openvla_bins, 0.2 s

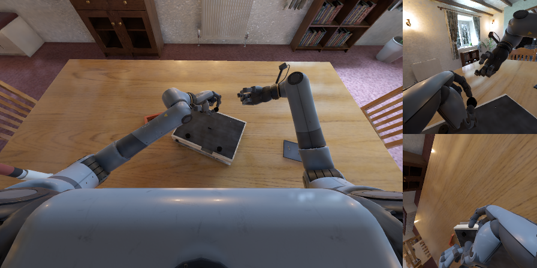R 172 -184 632, -100 0 0, 0 13 99, 18, tips 17 23 107, 26 70 109, 6 44 75, -13 40 66. L 68 -118 640, 55 46 69, -46 86 -21, 9, tips 17 -27 107, 25 -61 109, 6 -44 71, -13 -41 63. Base. Head 0 62. Camera 649, 0 -47 -88

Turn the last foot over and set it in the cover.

161 126 135 128 128 128 46 128 128 128 128 128 128 128 128 128 128 128 128 152 138 136 140 95 160 18 128 127 128 128 128 128 128 128 128 128 128 128 128 128 128 128 128
